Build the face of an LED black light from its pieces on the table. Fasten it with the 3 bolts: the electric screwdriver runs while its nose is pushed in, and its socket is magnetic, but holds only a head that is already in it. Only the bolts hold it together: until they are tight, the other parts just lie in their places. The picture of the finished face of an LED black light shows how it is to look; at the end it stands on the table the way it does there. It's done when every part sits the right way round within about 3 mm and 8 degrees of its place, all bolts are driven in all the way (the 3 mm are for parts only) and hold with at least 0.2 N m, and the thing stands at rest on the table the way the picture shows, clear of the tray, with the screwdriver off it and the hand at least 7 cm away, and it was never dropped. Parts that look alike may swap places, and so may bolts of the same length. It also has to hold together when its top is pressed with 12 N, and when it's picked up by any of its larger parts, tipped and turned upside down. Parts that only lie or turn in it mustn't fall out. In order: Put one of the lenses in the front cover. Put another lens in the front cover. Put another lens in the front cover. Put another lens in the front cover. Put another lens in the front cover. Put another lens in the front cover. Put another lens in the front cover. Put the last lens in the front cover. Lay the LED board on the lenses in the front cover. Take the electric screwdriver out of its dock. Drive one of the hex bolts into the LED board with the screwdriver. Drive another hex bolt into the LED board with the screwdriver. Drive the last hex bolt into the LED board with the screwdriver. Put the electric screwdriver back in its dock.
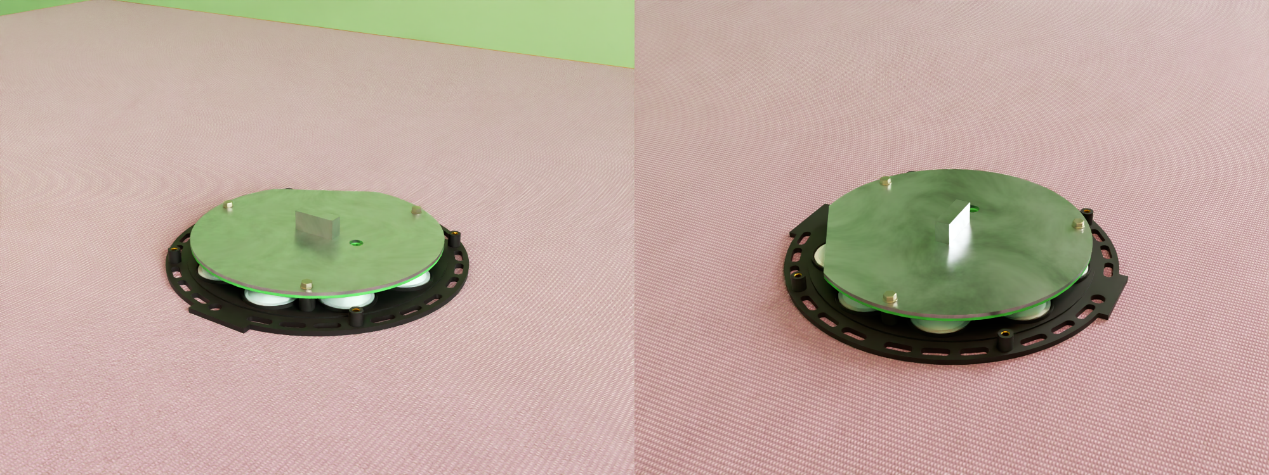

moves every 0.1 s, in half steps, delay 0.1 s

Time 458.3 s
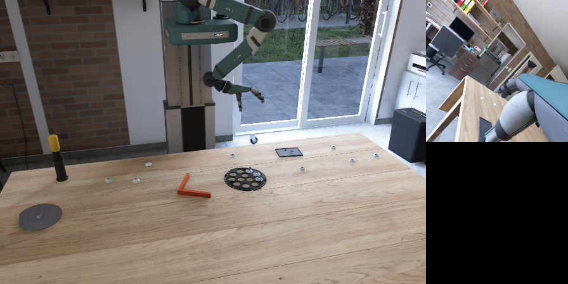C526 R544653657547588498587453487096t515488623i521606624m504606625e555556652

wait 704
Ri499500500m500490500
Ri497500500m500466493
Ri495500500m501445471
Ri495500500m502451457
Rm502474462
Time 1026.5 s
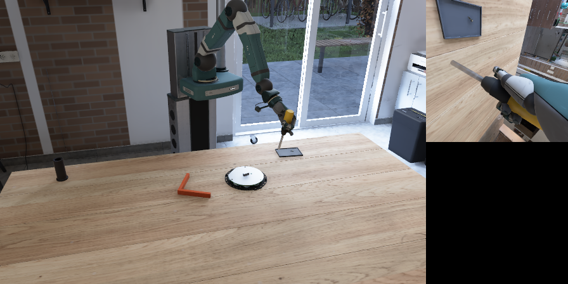C526 R580659591497551414595529514000t564596579i522532572m504529569e525545663

R567500583494482484500
R563502583494482484500
R553514581495484485500
R541534567497486488500
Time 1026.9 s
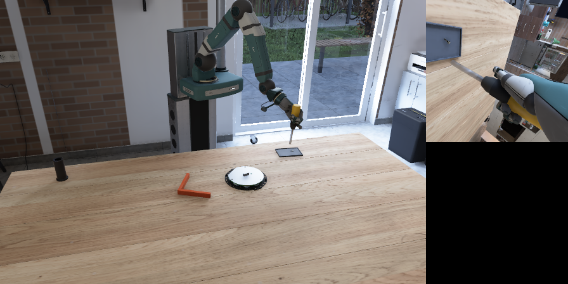C526 R593660608513546412595519524000t564596579i522532572m504529569e532546668

R528548547497490492500
R515548526500494496500
R508534512
hold
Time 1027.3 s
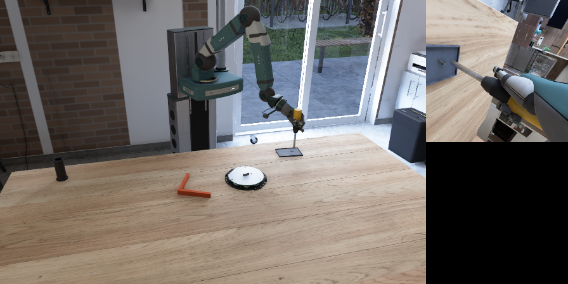C526 R597669614519544412595516528000t564596579i522532572m504529569e540554666

R501502503
hold
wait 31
R500504500502500501500
R498510499
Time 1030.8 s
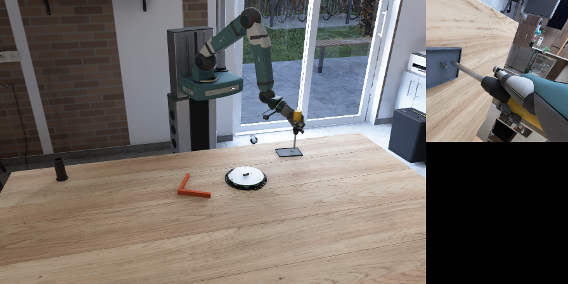C526 R597670614519544412595516528000t564596579i522532572m504529569e540555666

R497510497
R495504496
R495498496500502500500
R496498494
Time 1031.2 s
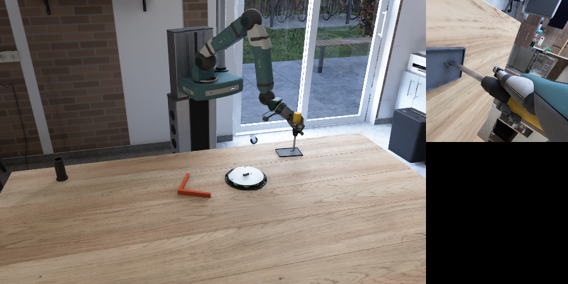C526 R597671613518544412595516527000t564596579i522532572m504529569e541556665

R496498494
R496498494502502501500
R495498496
R497498497
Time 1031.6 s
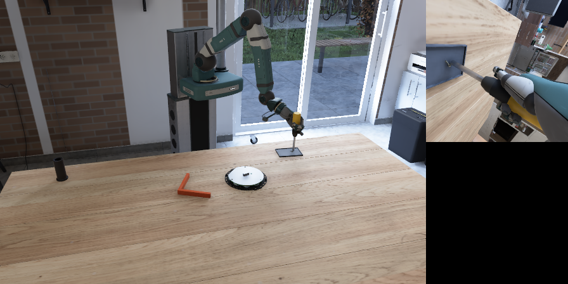C526 R596671611517544412595516526000t564596579i522532572m504529569e540556664

R497500497
R495500496500502500500
R495500496
R495498496
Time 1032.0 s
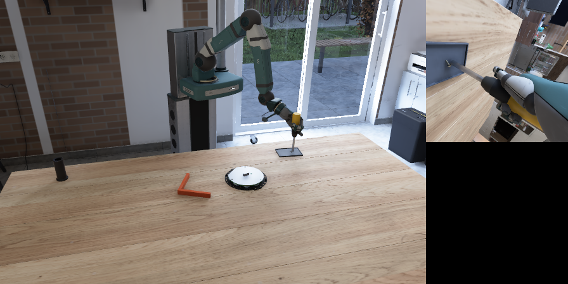C526 R595671610516544411595516525000t564596579i522532572m504529569e540556664

R495498496502502501500
R493498497
R493498497
R494500498501502498500
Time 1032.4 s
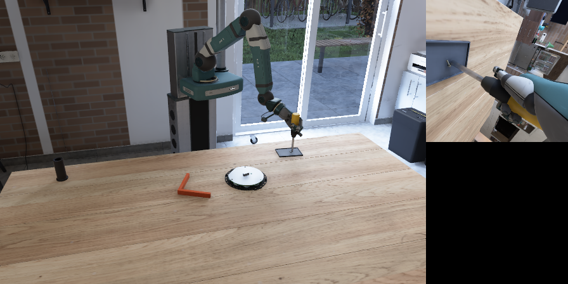C526 R594671609515544411596517524000t564596579i522532572m504529569e539556663

R496496498
R500490500
R500486500
R493484501
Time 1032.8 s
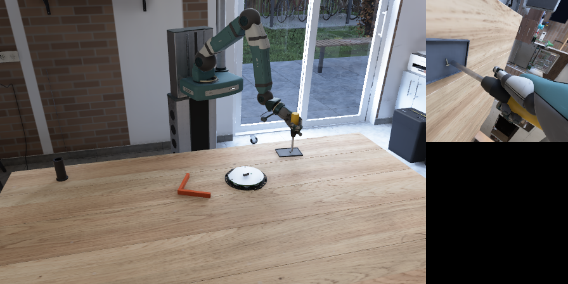C526 R593670609515544411596516524000t564596579i522532572m504529569e539555663

R489484500
R489482500502502501500
R491488501
R496494500
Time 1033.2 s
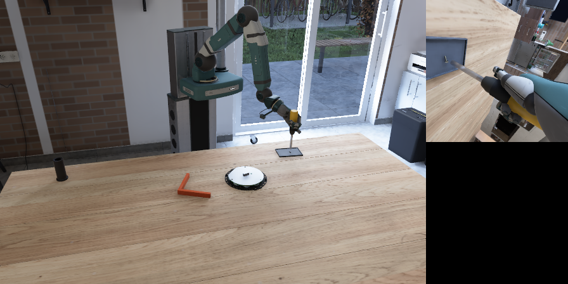C526 R591667609514544411596516523000t564596579i522532572m504529569e537552664

hold
R500498500
hold
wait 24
R500484500
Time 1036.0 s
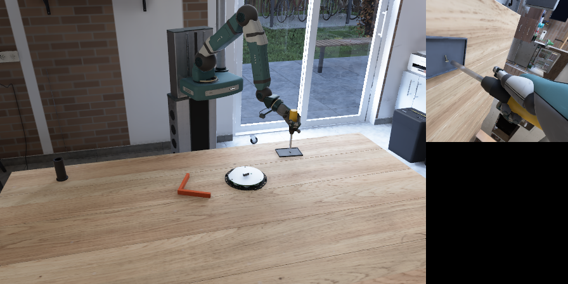C526 R591667609514544411596516523000t564596579i522532572m504529569e536551665

R501468498504500502500
R505474489512504507500
R510494476521508511500
R513508469527510513500
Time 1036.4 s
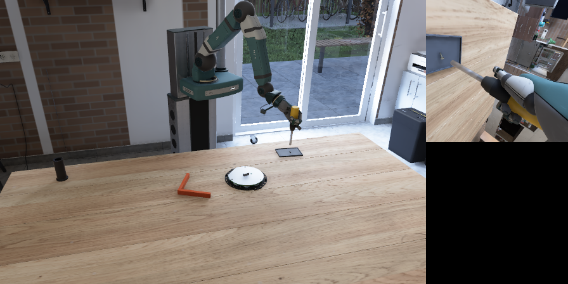C526 R592663606509551415596519521000t564596579i522532572m504529569e532547667

R512516466531512515500
R509516469531514515500
R510518472530514517500
R510520472530514517500
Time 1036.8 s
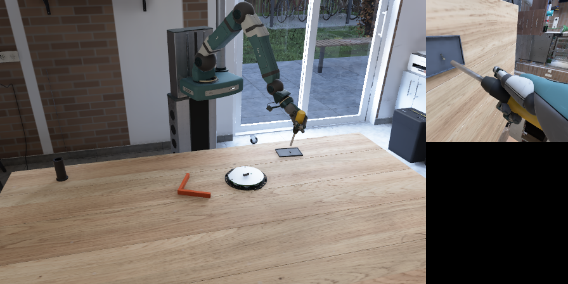C526 R593667600496567426595525517000t564596579i522532572m504529569e532548665

R507524473530514517500
R504524476530516517500
R503524477528516516500
R503524477528516516500
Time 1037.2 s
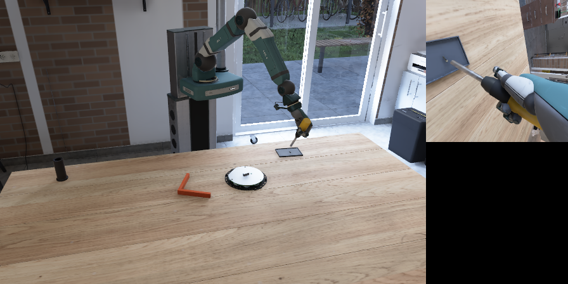C526 R593674594477580445593535512000t564596579i522532572m504529569e535556658

R500526478527516518500
R498528480527516518500
R497528481525518517500
R497528481525518517500
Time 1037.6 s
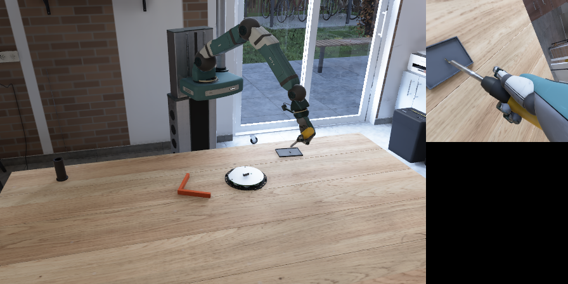C526 R592679590462585463589544509000t564596579i522532572m504529569e538564653

R494528482525518517500
R491530485525518519500
R490530487523518518500
R491528490521516517500
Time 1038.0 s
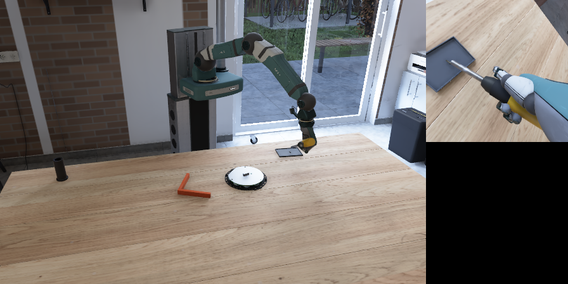C526 R589687587445582488582556506000t564596579i522532572m504529569e543583645

R492528492519514517500
R493530495513510510500
R494530498505504504500
R498518499
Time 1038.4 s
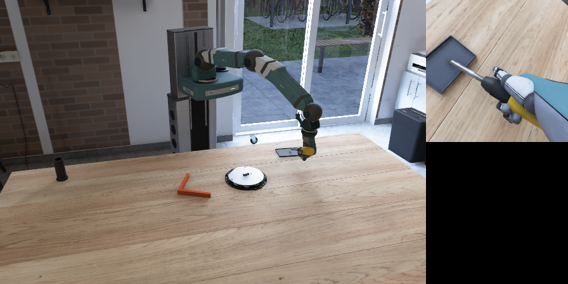C526 R588693587437578500578563506000t564596579i522532572m504529569e544597642

hold
hold
hold
hold
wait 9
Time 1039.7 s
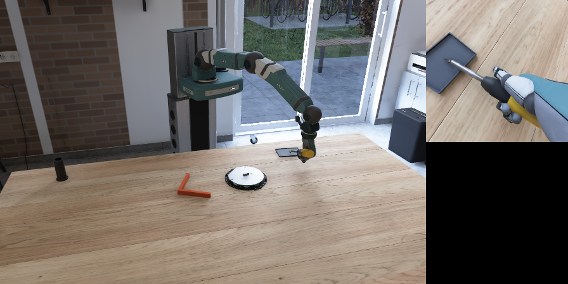C526 R588694587437578500578563506000t564596579i522532572m504529569e544598642

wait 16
R505504504
R513510510
R512512514
R502510516
R497504512
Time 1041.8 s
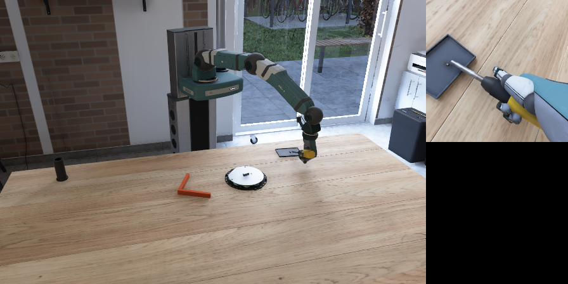C526 R589696589437578500578563506000t564596579i522532572m504529569e545599643

R496502505
hold
hold
R496494498
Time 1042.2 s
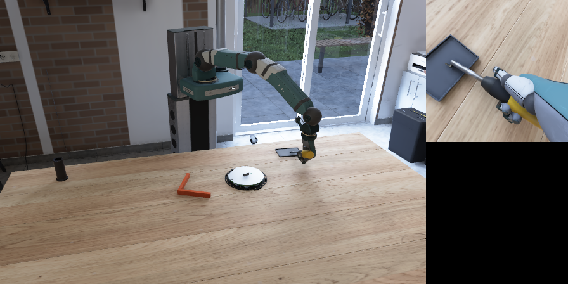C526 R589697590437578500578563506000t564596579i522532572m504529569e545598643

R490490498
hold
hold
R501498498
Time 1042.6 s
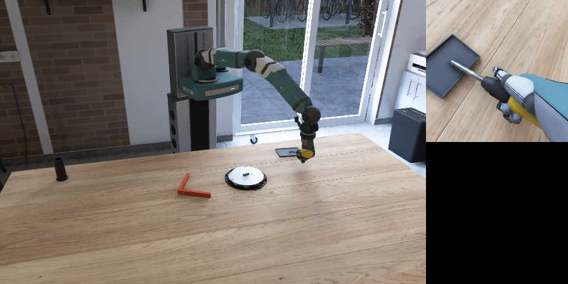C526 R587696590437578500578562506000t564596579i522532572m504529569e545596642

R503496497
R503496493
R500498489
R495500487
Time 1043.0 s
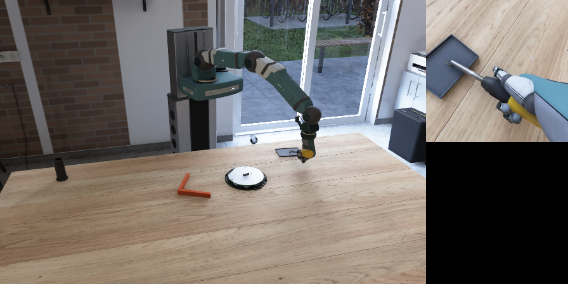C526 R588696589437578500578563506000t564596579i522532572m504529569e545597642

R489500489
R490500494
hold
hold
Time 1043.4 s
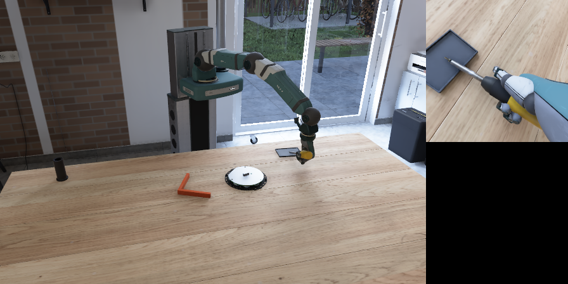C526 R586696587437578500578562506000t564596579i522532572m504529569e544598641

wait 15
R502498501
R514498504
R520498509
R512502514
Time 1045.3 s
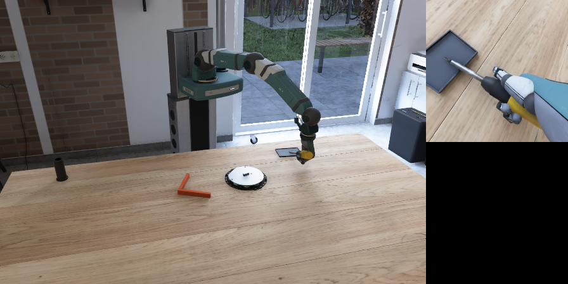C526 R587696587437578500578563506000t564596579i522532572m504529569e544599642

R499504517
R495502511
R497500503
R498498499
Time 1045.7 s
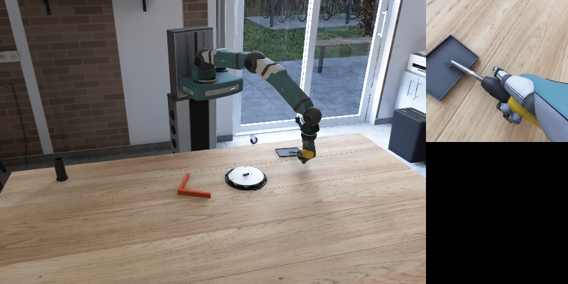C526 R588697590437578500578563506000t564596579i522532572m504529569e545597643

hold
R492494499
R490490498
R492492499
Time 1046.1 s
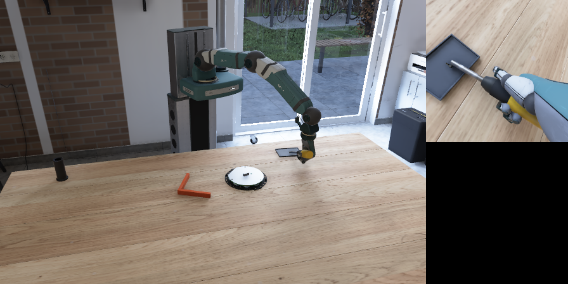C526 R587696590437578500578563506000t564596579i522532572m504529569e545596642

hold
R503498499
R506496496
R504496491
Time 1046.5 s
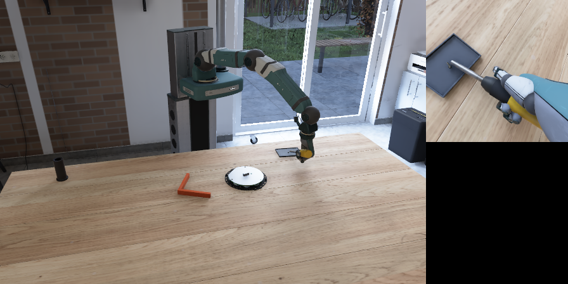C526 R587696590437578500578563506000t564596579i522532572m504529569e545596642

R499498487
R490500487
R487500490
R492500494
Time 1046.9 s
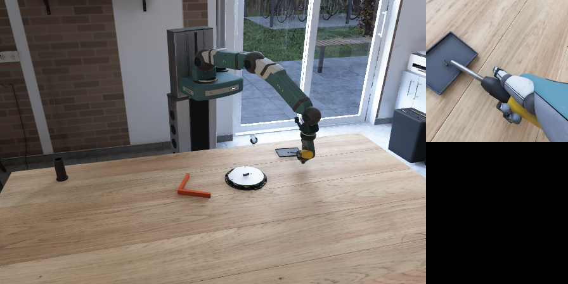C526 R587696587437578500578563506000t564596579i522532572m504529569e544598642

hold
hold
hold
hold
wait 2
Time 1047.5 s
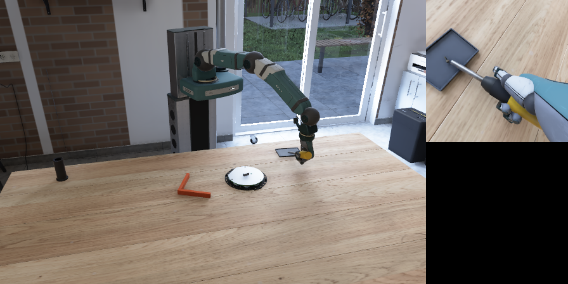C526 R586696587437578500578562506000t564596579i522532572m504529569e544598641

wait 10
R496498500
R488498502
R486498503
R483496504
R486498507
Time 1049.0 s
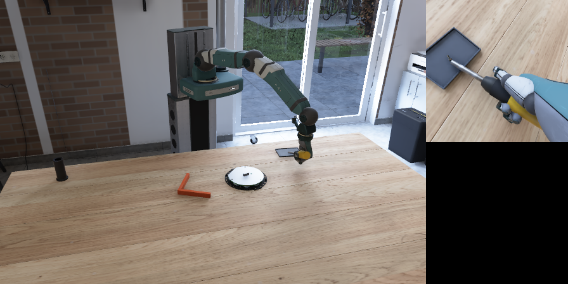C526 R583696587437578500578562506000t564596579i522532572m504529569e543594641

R493502512
R496506514
R501502507
hold
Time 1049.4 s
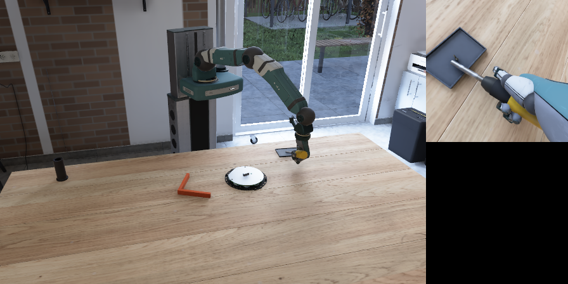C526 R582697589437578500578562506000t564596579i522532572m504529569e543592641

R502498501
R504498500
R511494500
R513492499
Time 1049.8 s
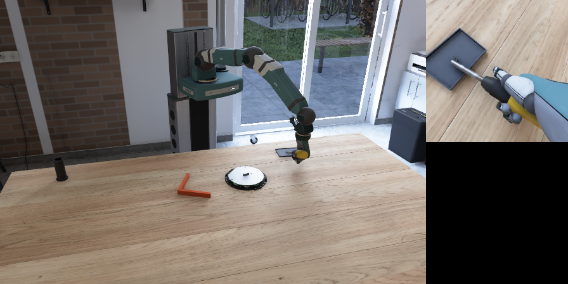C526 R583697589437578500578562506000t564596579i522532572m504529569e543593642

hold
hold
R497496497
R499494493
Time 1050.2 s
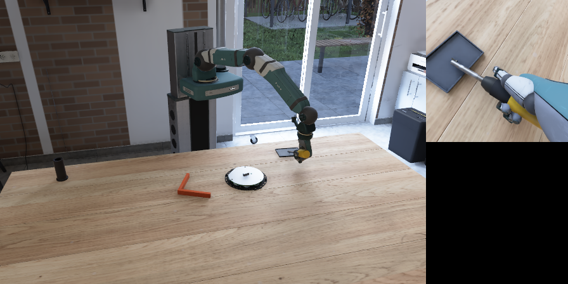C526 R584696589437578500578563506000t564596579i522532572m504529569e543593642

R502494490
R506498490
R510502491
R510502496
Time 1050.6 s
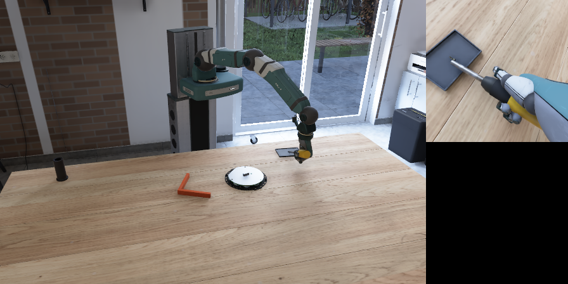C526 R585695587437578500578563506000t564596579i522532572m504529569e544597641

R507500499
hold
hold
hold
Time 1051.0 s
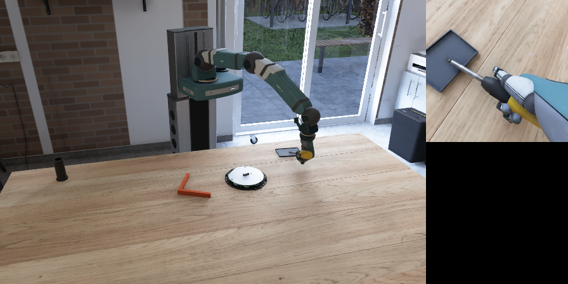C526 R586696587437578500578562506000t564596579i522532572m504529569e544598641

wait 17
R502498501
R511498505
R517500511
R511504515
R500506515
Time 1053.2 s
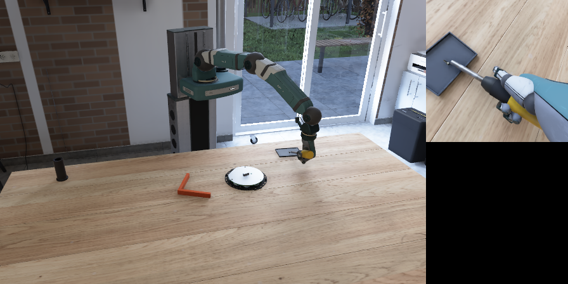C526 R588696588437578500578563506000t564596579i522532572m504529569e545599642

R494502508
hold
R498498499
R498498499
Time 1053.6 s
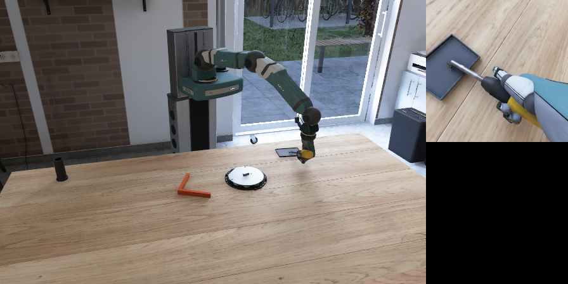C526 R588697590437578500578563506000t564596579i522532572m504529569e545597643

R494494498
R490492498
hold
hold
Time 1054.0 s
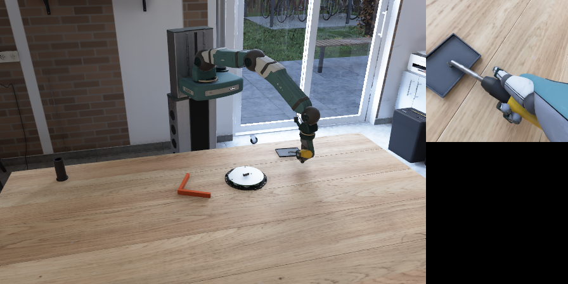C526 R587696590437578500578562506000t564596579i522532572m504529569e544595642

R503496497
R504496495
R503496493
R501498487
